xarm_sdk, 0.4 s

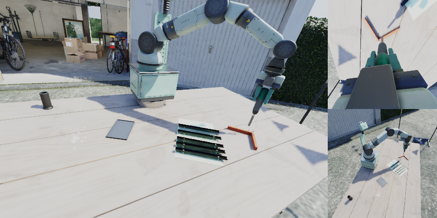R 496 344 212, 0 -1 -100, -92 -40 0, 34. Camera 861 -373 451, -77 43 -47, 43 90 11
arm.set_servo_cartesian([496.5, 344.1, 211.6, -180.0, -0.3, -66.3])
arm.set_gripper_position(307)

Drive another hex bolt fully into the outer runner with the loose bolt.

arm.set_servo_cartesian([496.2, 343.2, 208.1, -180.0, -0.4, -66.3])
arm.set_gripper_position(3)
